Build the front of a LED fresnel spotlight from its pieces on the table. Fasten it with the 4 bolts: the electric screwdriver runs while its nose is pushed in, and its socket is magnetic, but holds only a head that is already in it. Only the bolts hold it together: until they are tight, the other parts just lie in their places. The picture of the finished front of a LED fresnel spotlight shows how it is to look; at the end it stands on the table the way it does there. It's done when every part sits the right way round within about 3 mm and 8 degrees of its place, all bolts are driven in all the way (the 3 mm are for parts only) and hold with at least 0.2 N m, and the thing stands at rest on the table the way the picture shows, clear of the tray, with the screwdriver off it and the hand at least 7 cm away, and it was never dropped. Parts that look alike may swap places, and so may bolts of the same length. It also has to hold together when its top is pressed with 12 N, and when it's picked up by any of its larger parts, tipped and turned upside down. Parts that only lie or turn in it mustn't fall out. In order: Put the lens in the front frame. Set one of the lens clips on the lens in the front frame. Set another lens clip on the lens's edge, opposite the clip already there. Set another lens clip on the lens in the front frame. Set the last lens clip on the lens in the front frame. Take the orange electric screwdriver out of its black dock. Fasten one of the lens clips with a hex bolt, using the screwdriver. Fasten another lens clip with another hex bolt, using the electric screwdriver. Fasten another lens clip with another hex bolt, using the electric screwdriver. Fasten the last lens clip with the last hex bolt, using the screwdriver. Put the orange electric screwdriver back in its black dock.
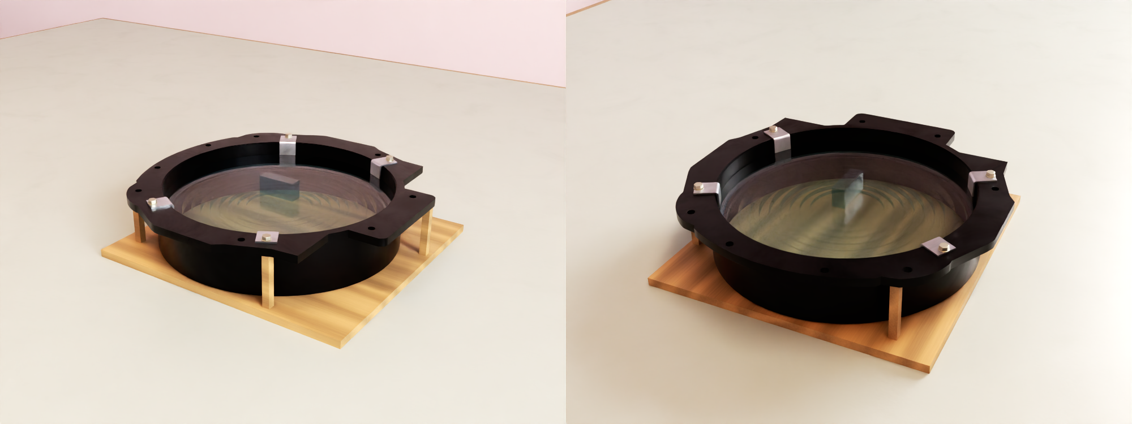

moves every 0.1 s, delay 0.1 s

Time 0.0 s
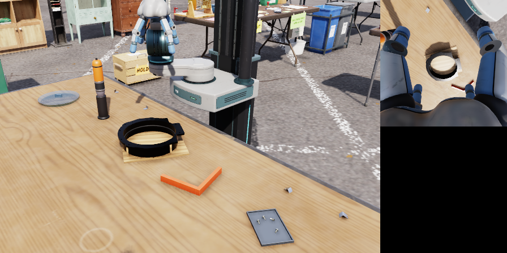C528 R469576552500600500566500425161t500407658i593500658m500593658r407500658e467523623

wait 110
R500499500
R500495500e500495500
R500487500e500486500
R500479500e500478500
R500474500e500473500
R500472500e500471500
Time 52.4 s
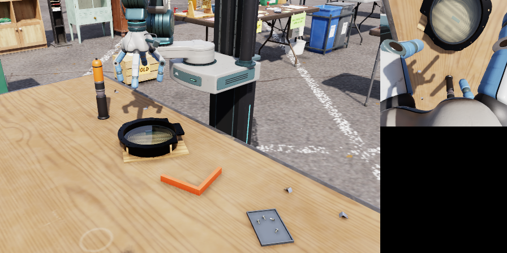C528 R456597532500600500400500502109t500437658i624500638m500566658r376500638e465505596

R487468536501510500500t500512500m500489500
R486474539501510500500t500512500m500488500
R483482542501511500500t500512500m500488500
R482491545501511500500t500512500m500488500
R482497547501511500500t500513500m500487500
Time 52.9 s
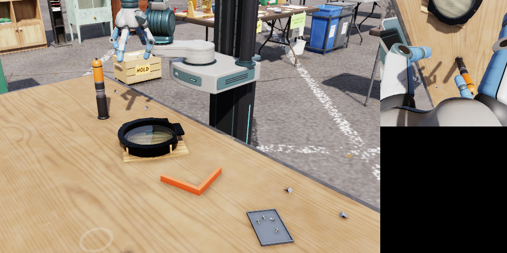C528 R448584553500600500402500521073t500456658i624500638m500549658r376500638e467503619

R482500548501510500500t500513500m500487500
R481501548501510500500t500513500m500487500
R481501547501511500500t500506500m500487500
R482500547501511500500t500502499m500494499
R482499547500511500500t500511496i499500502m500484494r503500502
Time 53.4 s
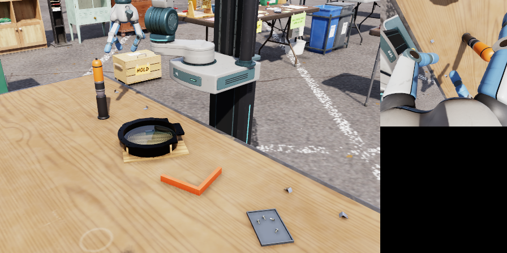C528 R439584576500600500408500538039t500473658i624500638m500532658r376500638e473503638

R481500547500510500500t500522490i496500503m500472485r506500505
R481502546501510500500t500527485i493500506m500463476r507500506e514503515
R483506543501511500500t500491504i501500500m500508505r502500502
R486515539501511500500r495500496
R487525534501510501500
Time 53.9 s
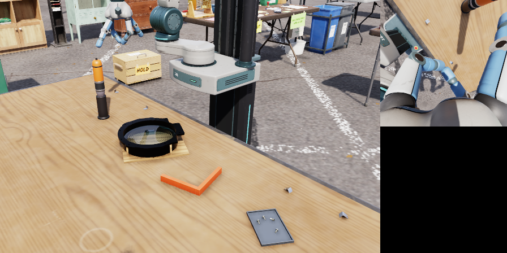C528 R428586603501600500418501558007t500485653i621500641m500511650r382500643e482505647

R487534530501510501500i502500498
R488538529500511500500r498500498
R489540529500511500500
R490540530500511501500
R490541530500510501500e476500499
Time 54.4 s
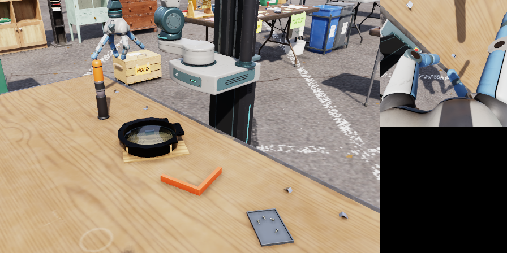C528 R422603618501600500430501571030t500475657i624500638m500524657r376500638e479504645

R489541529501510501500
R489542528501511501500
R489541526500511501500
R490538526500510501500e467512506
R491532525500509501500
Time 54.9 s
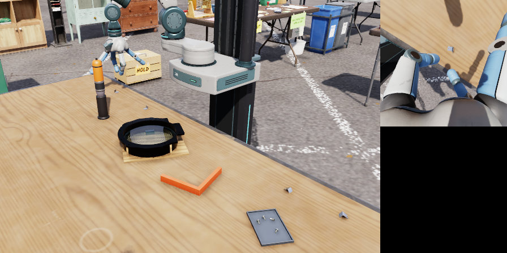C528 R416627635502600500447501585030t500475657i624500638m500525657r376500638e462506644

R494523519500506501500
R496514510500504501500
R498506504
R500502502
hold
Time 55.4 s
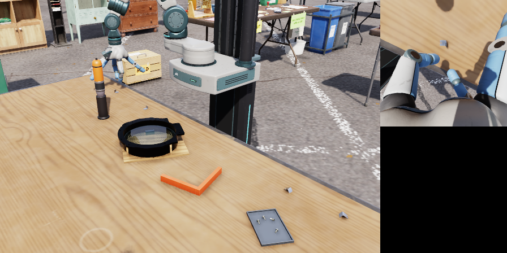C528 R413636642501600500455501589030t500475657i624500638m500525657r376500638e452511647

hold
hold
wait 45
R500500500500502500500
R499502499500511500500
R499504499500521500500
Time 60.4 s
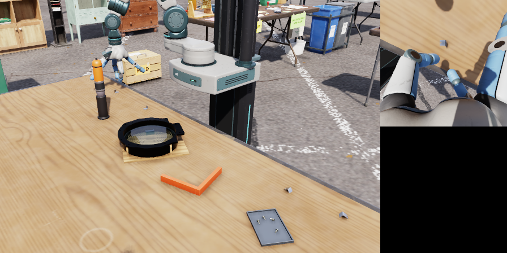C528 R413637642501600500455501589030t500475657i624500638m500525657r376500638e452511647

R498505498500528500500
R498506498501532500500
R498507497501533500500
R498507496500531500500
R498508496500525501500
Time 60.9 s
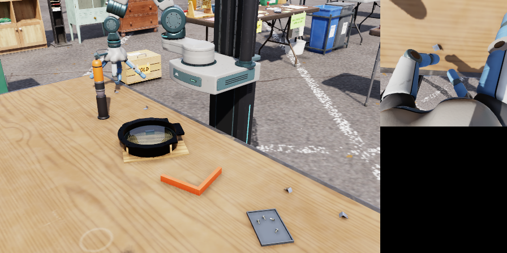C528 R412639641501600500500500600030t500475657i624500638m500525657r376500638e447511644

R499510497500518500500
R500511498500510500500
R499510500
R499508501
R498505501
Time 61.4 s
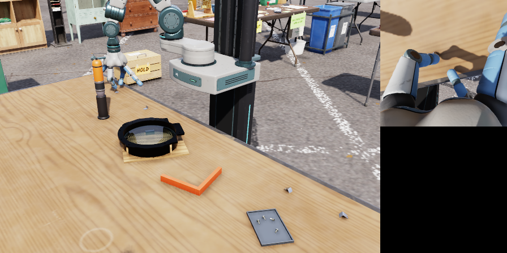C528 R412645640501600500535500594030t500475657i624500638m500525657r376500638e441514643

R497504501500500500500
R496505501
R494504501
R495504502
R496504502
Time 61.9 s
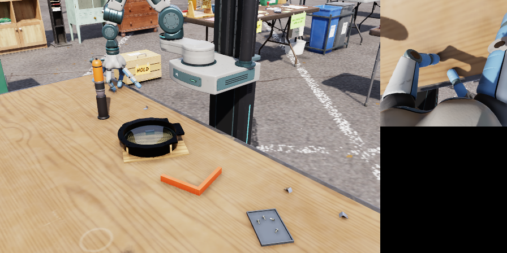C528 R409647640501600500535500594030t500475657i624500638m500525657r376500638e438516643

R496504501
R497502501
R498499502
R498495502
R498491501
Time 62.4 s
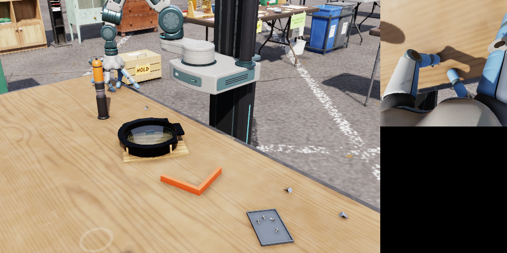C528 R408648641500600500534500594030t500476657i624500638m500525657r376500638e437517643

R502489500
R506489498
R509492497
R511495496e512496500
R512499495
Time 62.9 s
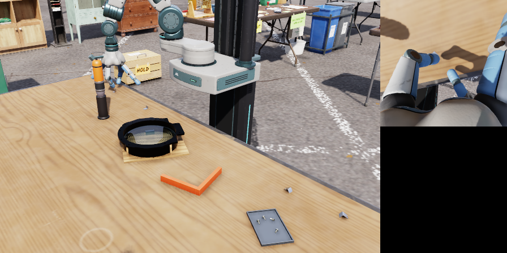C528 R410643640500600500535500594030t500475657i624500638m500525657r376500638e442513643

R512503495
R509507496
R505509497
R502508500e496506501
R498505501
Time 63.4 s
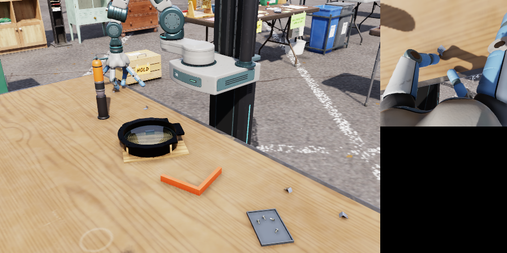C528 R415645638500600500535500594030t500475657i624500638m500525657r376500638e443514642

R496501502
R494499502
R494497502
R495496502
R495496502
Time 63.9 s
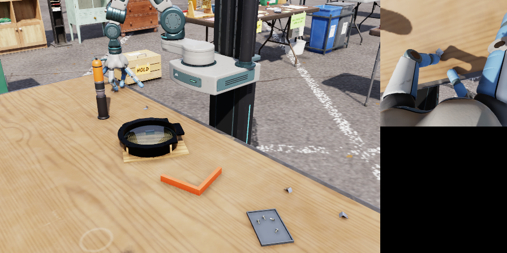C528 R413646639501600500535500594030t500475657i624500638m500525657r376500638e442515643

R494497502
R493498502
R494499502
R494499503
R494499502
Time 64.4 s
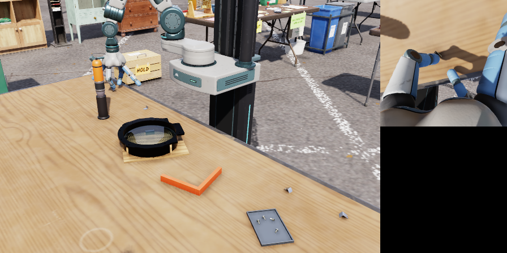C528 R409645640501600500535500594030t500475657i624500638m500525657r376500638e442515644

R495499498
R497499493
R499498488
R501497486
R502497488
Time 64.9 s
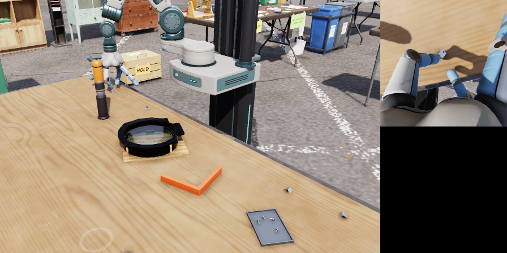C528 R407644638500600500535500594030t500475657i624500638m500525657r376500638e441515642

R502498492
R501499496
hold
hold
hold
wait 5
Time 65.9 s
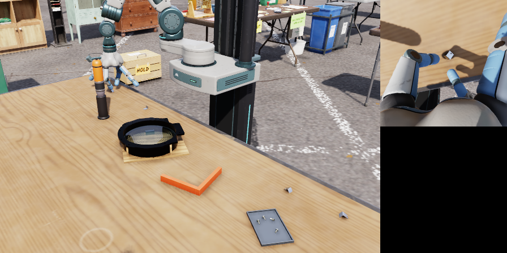C528 R408643634500600500535500594030t500475657i624500638m500525657r376500638e442514640

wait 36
R498501501
R494504503
R493506503
R494507503
R495506502
R497506501
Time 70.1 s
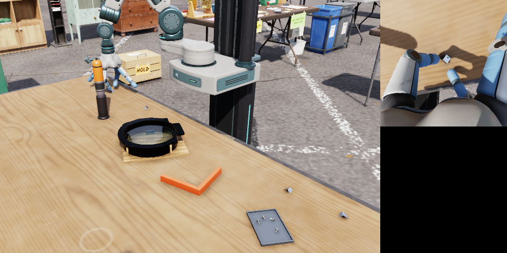C528 R405645636501600500534500594030t500475657i624500638m500525657r376500638e439516640

R498504500
R500502500
R500501500
hold
hold
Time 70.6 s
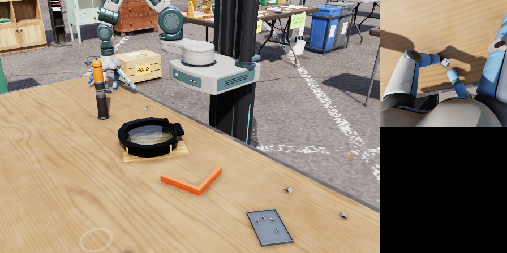C528 R405647636500600500535500594030t500475657i624500638m500525657r376500638e437518640

Rt500505500m500495500
hold
Rt500505500m500495500
Rt500505500m500495500
Rt500505500m500495500
